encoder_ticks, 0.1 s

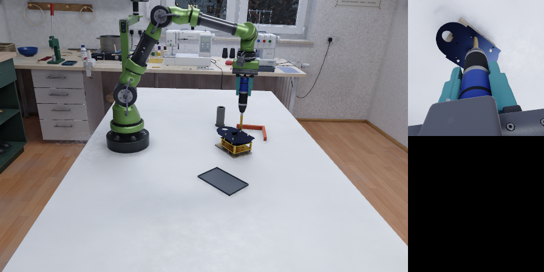R joints -8 22 -14 81 -21 91 -110, 452 -11 236, 2 1 -100, 98 -21 2, 35. Camera 222 -1189 571, 7 91 -41, 100 -5 4
1952,2297,1893,2972,1805,3087,792,35

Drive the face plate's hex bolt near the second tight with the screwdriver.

1952,2296,1893,2967,1802,3094,789,0
